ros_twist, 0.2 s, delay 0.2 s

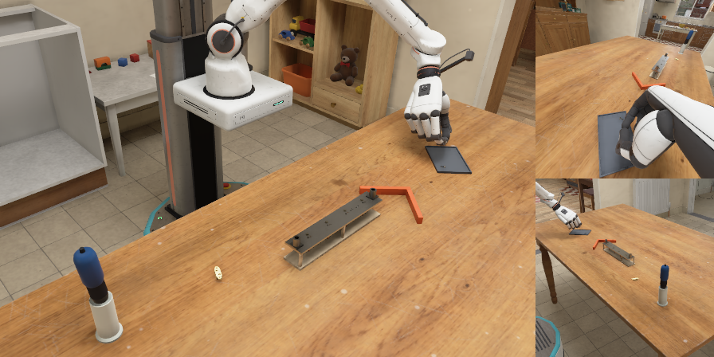R 700 280 52, 43 15 -89, 22 -97 -5, 0, tips 25 55 154, 26 75 156, 10 62 97, -14 58 86, -30 57 78. Base. Camera 1214 -942 717, -60 59 -55, 69 72 1

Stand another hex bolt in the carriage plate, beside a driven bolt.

twist: {linear: {x: 0.008, y: -0.110, z: 0.070}, angular: {x: 0.11, y: 0.43, z: 0.31}}
gripper: {position: 0.000}
thumb: {thumb_x: 0.000, thumb_y: 0.000, thumb_z: 0.000}
index: {index_x: 0.000, index_y: 0.000, index_z: 0.000}
middle: {middle_x: 0.000, middle_y: 0.000, middle_z: 0.000}
ring: {ring_x: 0.000, ring_y: 0.000, ring_z: 0.000}
little: {little_x: 0.000, little_y: 0.000, little_z: 0.000}
cmd_vel: {linear: {x: 0.000, y: 0.000}, angular: {z: 0.00}}
